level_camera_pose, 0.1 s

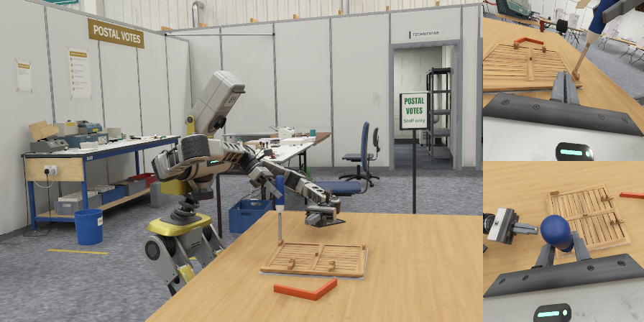R 123 333 1777, 65 68 -34, -32 -15 -93, 33. L 232 448 1832, -57 9 -82, -82 0 57, 2. Base. Camera 529, 0 12 99, 100 4 0
R531583694565568466468485407033 L558612708443509418418500557002 B500500500

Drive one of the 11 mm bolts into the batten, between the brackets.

R532584699564564458468472409024 L558612708443509418418500557005
